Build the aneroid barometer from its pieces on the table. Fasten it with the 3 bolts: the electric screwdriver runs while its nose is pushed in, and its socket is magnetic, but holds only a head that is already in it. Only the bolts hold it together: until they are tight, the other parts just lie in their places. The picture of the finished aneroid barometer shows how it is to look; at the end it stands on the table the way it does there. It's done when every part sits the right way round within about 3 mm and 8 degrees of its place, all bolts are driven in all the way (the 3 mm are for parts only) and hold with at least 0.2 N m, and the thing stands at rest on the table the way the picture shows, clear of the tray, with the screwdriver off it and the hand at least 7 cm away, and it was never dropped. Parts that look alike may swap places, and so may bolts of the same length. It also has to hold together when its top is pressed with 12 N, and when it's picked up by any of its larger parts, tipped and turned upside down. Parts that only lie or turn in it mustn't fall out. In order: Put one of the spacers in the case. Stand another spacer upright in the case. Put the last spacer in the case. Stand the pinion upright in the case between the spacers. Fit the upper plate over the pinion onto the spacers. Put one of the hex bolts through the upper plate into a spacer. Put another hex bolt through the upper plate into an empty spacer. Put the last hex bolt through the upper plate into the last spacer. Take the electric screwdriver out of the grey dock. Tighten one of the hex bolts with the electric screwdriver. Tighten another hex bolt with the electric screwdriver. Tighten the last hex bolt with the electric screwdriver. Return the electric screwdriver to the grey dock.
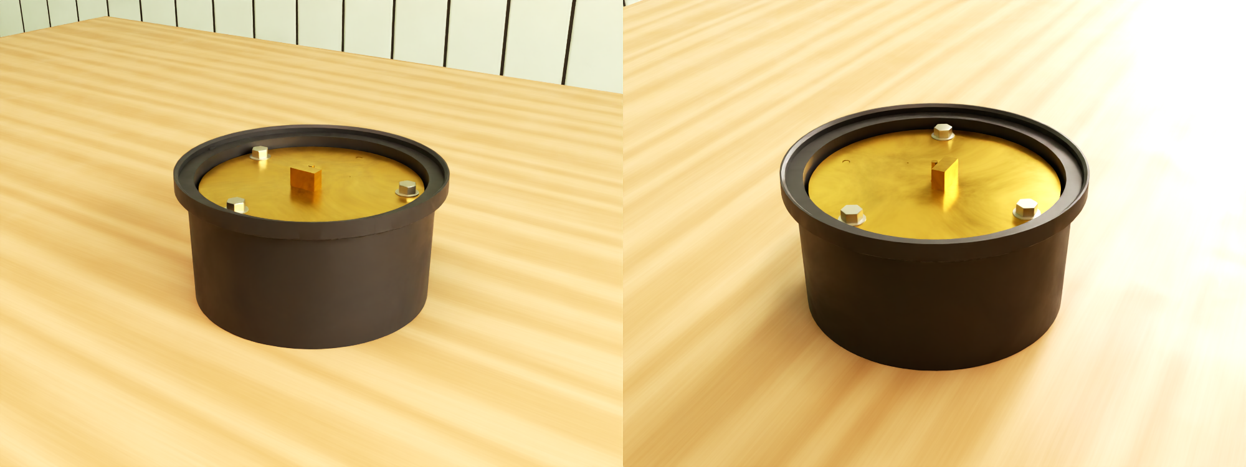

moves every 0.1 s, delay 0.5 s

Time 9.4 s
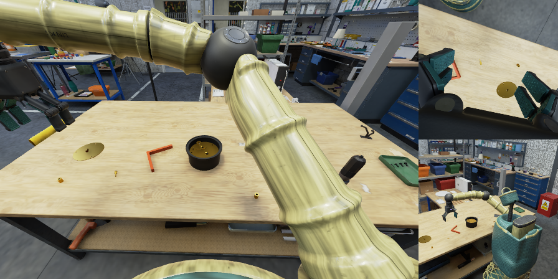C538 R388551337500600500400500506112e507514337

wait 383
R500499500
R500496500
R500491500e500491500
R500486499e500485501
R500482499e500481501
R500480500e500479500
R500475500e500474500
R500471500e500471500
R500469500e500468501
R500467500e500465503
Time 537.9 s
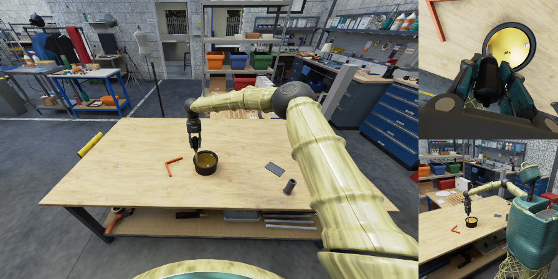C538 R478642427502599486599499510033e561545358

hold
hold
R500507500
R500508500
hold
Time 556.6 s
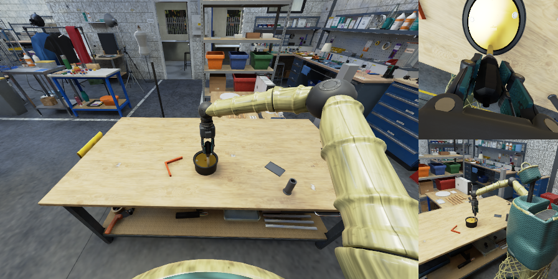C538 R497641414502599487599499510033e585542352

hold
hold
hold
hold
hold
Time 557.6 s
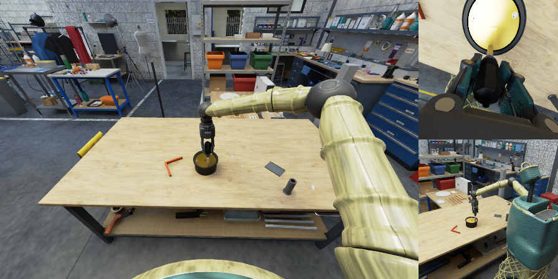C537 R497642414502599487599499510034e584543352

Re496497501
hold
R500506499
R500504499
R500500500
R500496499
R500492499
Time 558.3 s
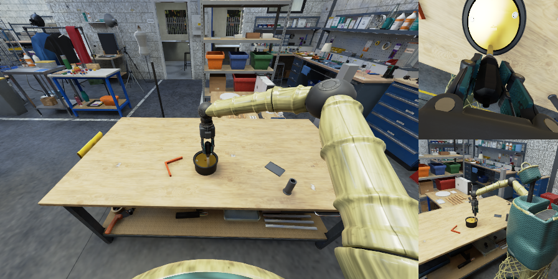C538 R497642414502599487599499510034e583541352

R500489499
R500487500
R499490500
R499495500
hold
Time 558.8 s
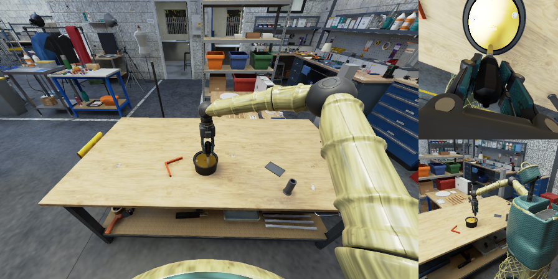C538 R497641413502599487599500510034e584540351

hold
R500499499
hold
hold
hold
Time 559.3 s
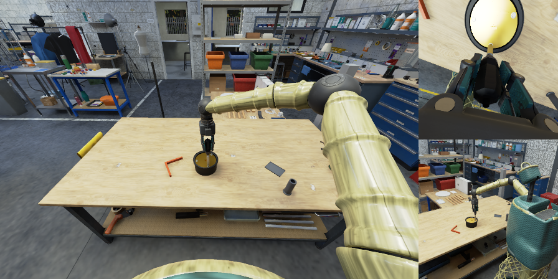C538 R497637413502599486599500510034e584539351

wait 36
R501497503
R503494509
R506493519
R508493528
R509495531
R508498529501500500500
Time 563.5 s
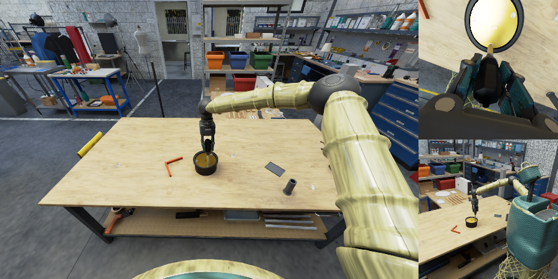C538 R497637413502599486599500510034e584539351

R507501524
R506502520
R504501515
R502501509
R501500503
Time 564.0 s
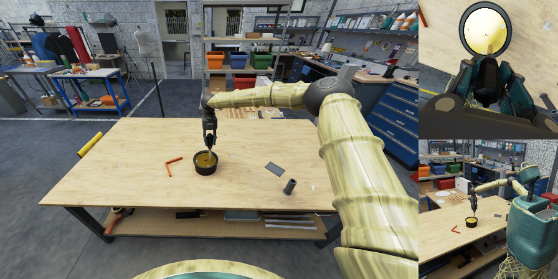C538 R501635426502599486599500510034e581542353

hold
hold
hold
hold
hold
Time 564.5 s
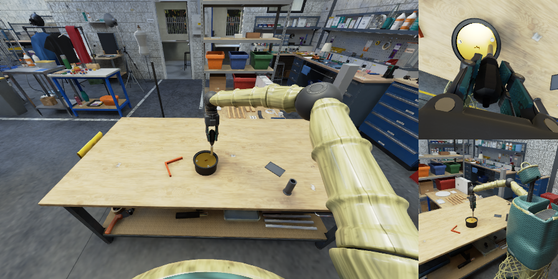C538 R504636434502599486599500510034e578546354

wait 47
R500499502
R499499505
R498500507
R497501509
R498501508
R498501504
R499501501
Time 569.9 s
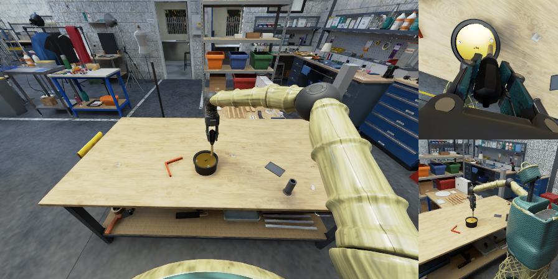C538 R504636435502599487599500510034e578546354

R500500500
hold
hold
hold
hold
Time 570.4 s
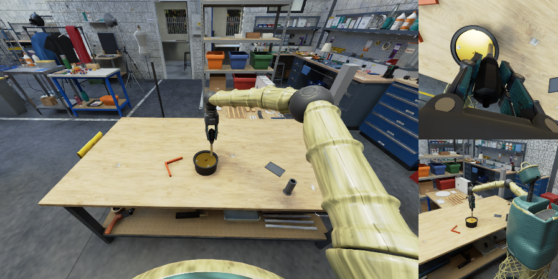C538 R503638439502599486599500510034e575548356

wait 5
R500500500
R500501500
R500502499
R499502499
R500503499
hold
R500502500
hold
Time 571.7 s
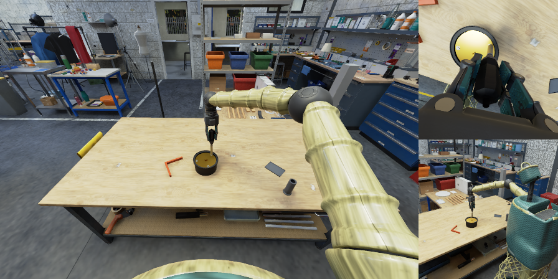C538 R504638439502599487599500510034e575549356

hold
hold
hold
R500503500
R500505500
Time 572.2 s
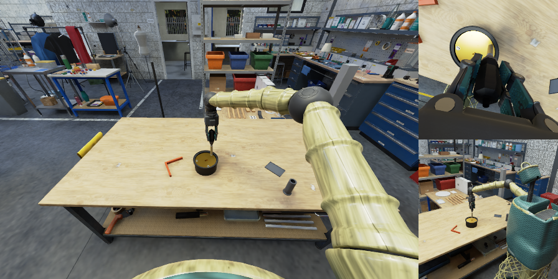C538 R503639439502599487599500510034e575549356

R500506499
R500506499
R500507500
hold
R500504500
R500505499
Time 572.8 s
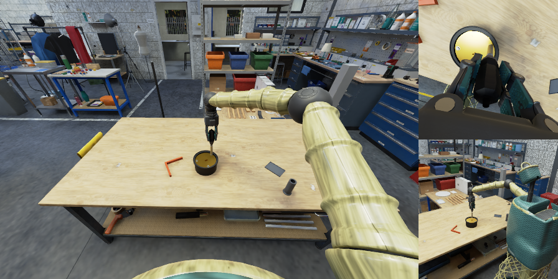C538 R503639439501599487599500510034e575549356

R500506499
R500506500
R500506500
R500507500
hold
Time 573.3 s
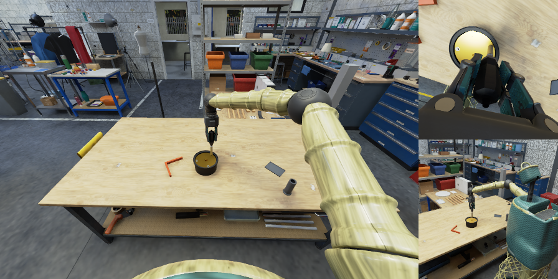C538 R503641439501599487599500510034e575550356

R500507499
R500508499
hold
hold
hold
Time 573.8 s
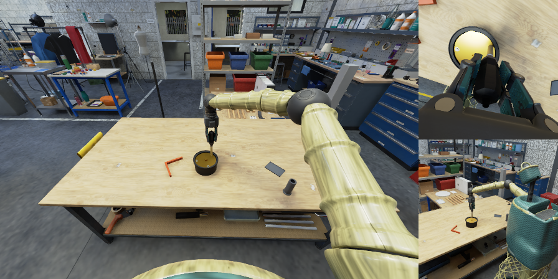C538 R503641439501599487599500510034e575551357

R500507500
R500508500
hold
hold
hold
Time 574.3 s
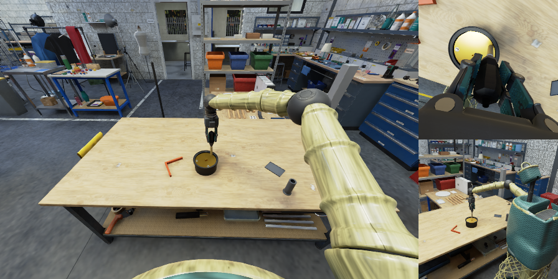C538 R503642439502599487599500510034e575551357

R500508499
hold
hold
hold
R500508500
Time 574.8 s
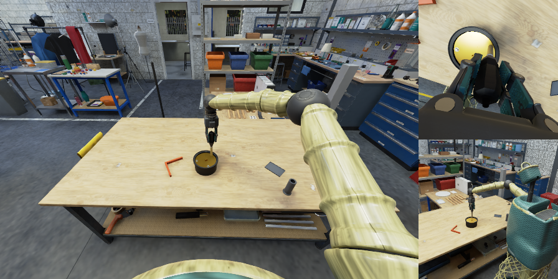C538 R503642439502599487599500510034e574551357

hold
hold
hold
hold
hold
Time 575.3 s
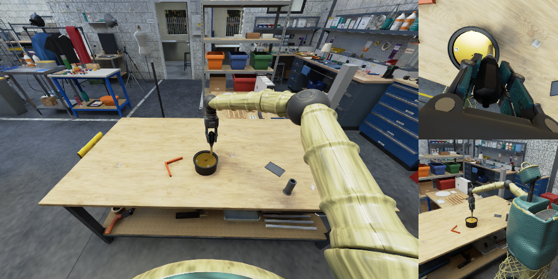C538 R503642439502599487599500511034e574551357

R500509499
hold
hold
hold
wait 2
Re506515502
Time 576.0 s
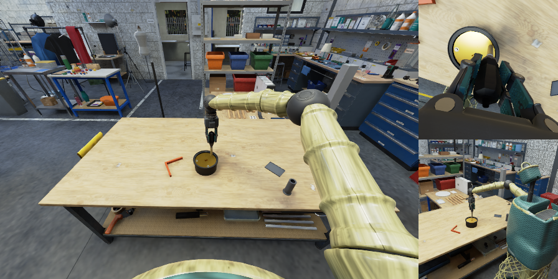C537 R503642439502599487599500510034e574551357

R500508500
R501506500
R500503499
R499500499
R500496500
R500492500
R500489500
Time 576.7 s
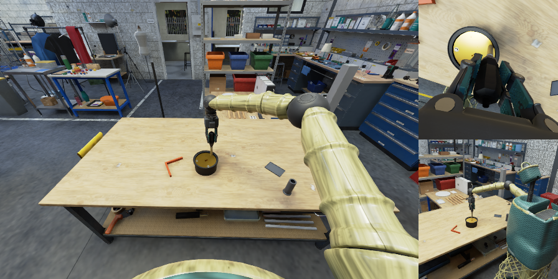C538 R503643439502599487599500510034e576554357

R500487499
R499491499
hold
hold
R500499500
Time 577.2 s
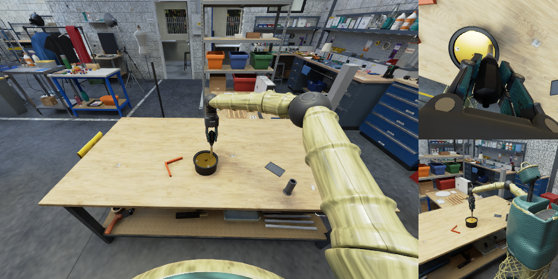C538 R504640439501599486599500510033e576552356

hold
hold
hold
hold
hold
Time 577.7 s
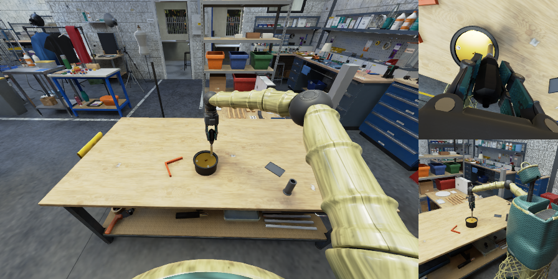C538 R503638439502599486599500510033e576551356

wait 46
R502496498
R505492497
R513487493
R522483488
R531483483
R536486480
R538489478
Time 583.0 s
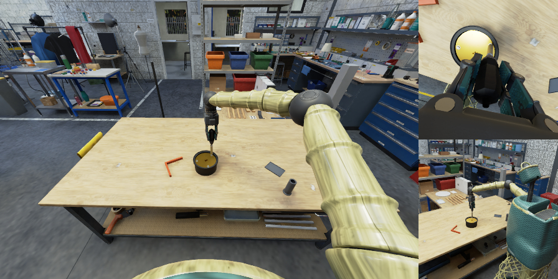C538 R504637438502599487599500510033e578550355

R539491477
R540492477
R540494477
R540495477
R540496477
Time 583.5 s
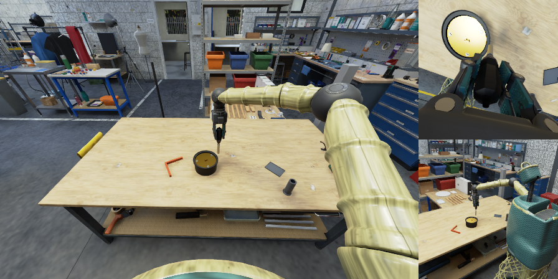C538 R518630430502599487599500510034e596543348

R540496477
R540496477
R540497477
R540497477
R541497477
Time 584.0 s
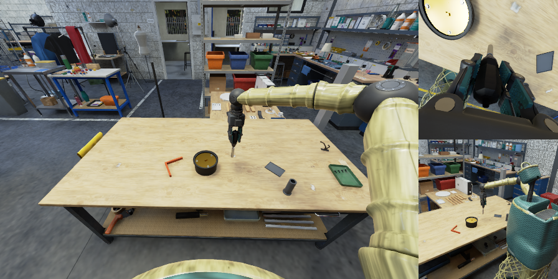C538 R540627417502599487599500510034e617538335

R541497477
R541498476
R540498477
R540499477e531510467
R540499478
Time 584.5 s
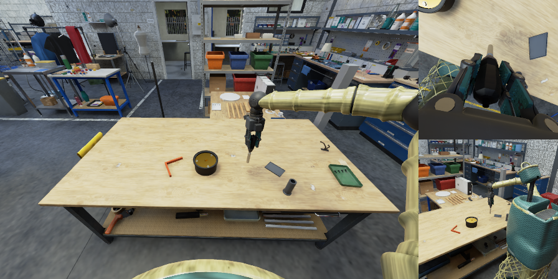C538 R561626404501599487599500510034e636537320

R540499478
R540499478500500500500
R538500478
R536501478
R532501481499500500500
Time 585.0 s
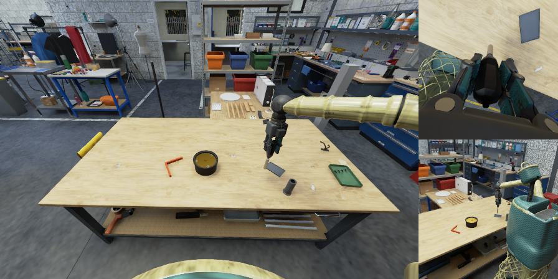C538 R583626390501599487599500510034e652541301

R527502485
R522503488
R518503490
R513502492
R508502494
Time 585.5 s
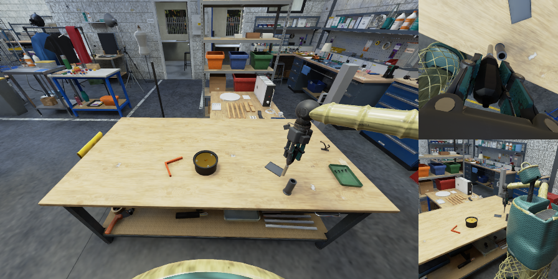C538 R604627378501599487599501510034e664546283

R503501497
hold
R499498499
hold
hold
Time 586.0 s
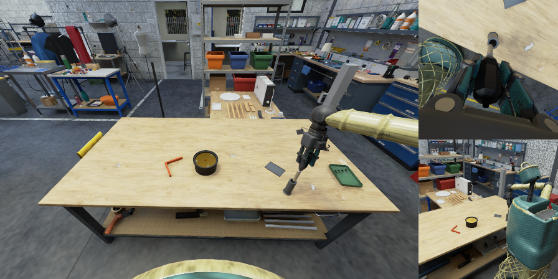C538 R614629372501599487599501510033e668550274

hold
hold
hold
hold
hold
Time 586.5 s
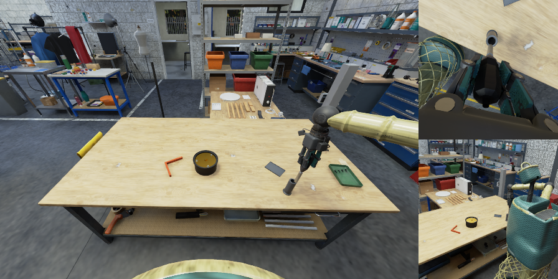C538 R615629371501599486599501510033e669550274

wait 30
R499500501
R499501503
R499504505
R498508507
R498512507
R498515504
R498517501
R499517500501500500500
R499519499e501509502
R500522499
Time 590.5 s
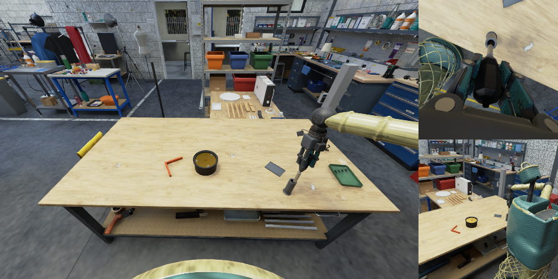C538 R615633374501599486599501510033e667550278

R500523499
R499522499
R499517499
R500512499
R500505500
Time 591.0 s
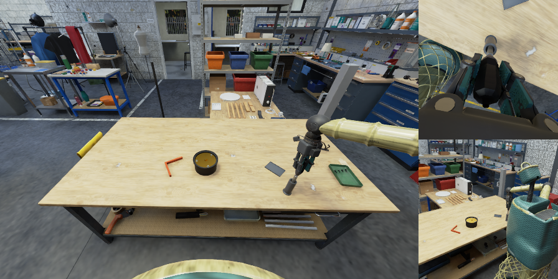C538 R614643375501599487599500510033e667554280

hold
R499498500
hold
hold
hold
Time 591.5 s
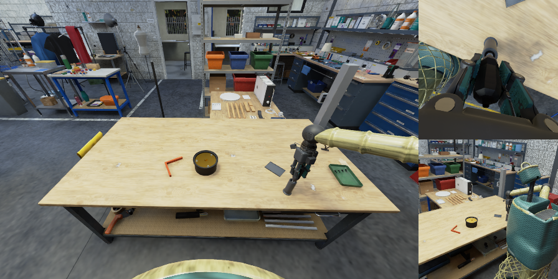C538 R615654374501599487599501510033e667556282

R499500500
R499501500
R499503500
R499504500
R499504499
R499503499
R499502500
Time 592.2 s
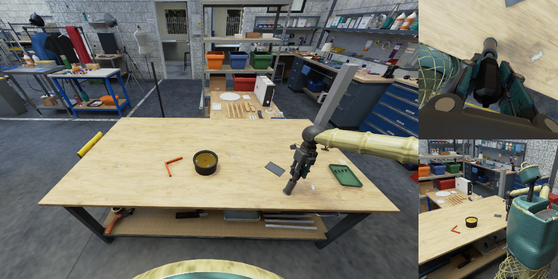C538 R615654375501599487599501510033e667556282

R499502499
R499502499
R499498500500500500500
R500497499
hold
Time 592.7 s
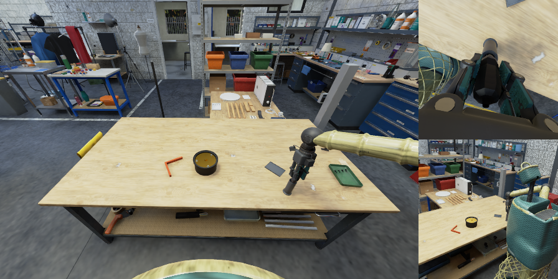C538 R615657375501599487599501510033e667557283

hold
hold
hold
hold
R499499499499500499518
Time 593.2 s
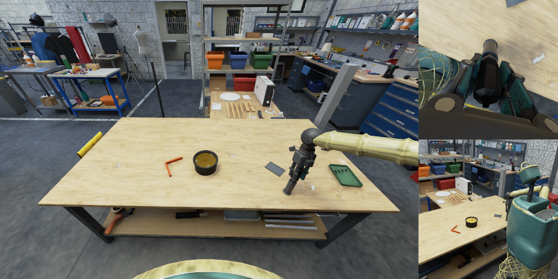C538 R615657375500599488599501510033e667557282

hold
hold
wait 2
R500495500
R499489500
R499480499
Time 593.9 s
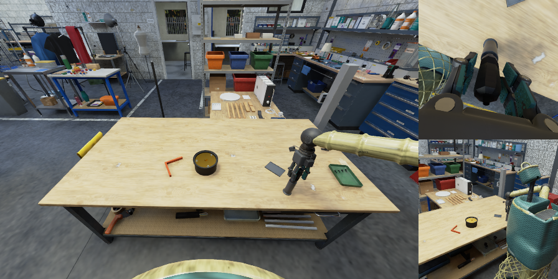C538 R615657375501599487599500510053e666557283

R499474499500500500528
R499469500
R499468500
R500464500
R500459499
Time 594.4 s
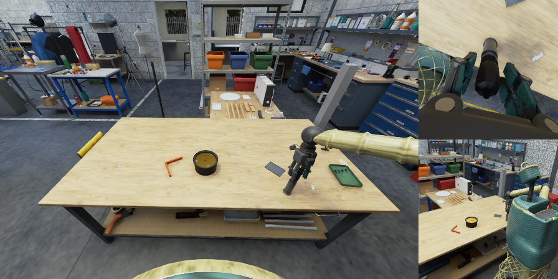C538 R615654375501599487599500510052e667556282

R499461499
R498469500
R499482501
hold
hold
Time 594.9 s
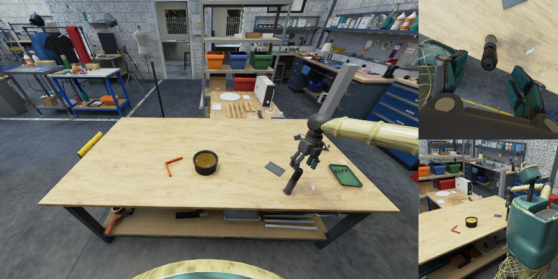C538 R615636374501599487599500510080e667551278

hold
R499499499
hold
hold
hold
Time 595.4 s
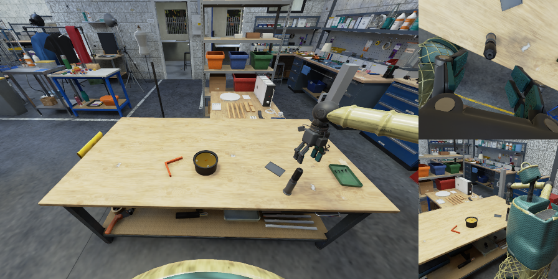C538 R615625375501599487599500510080e667548276

hold
hold
hold
hold
hold
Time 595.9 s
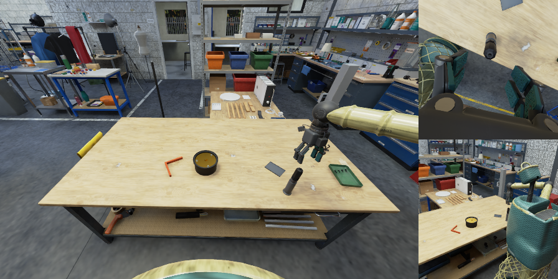C538 R615625374501599487599500510080e667548276

hold
hold
hold
hold
hold
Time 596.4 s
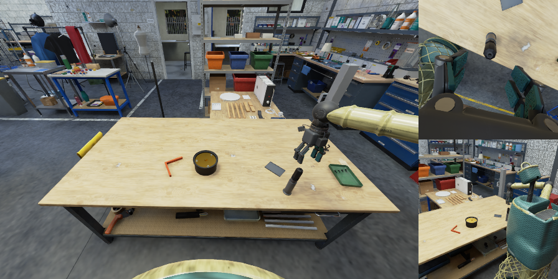C538 R615625374501599487599500510080e667548276

done
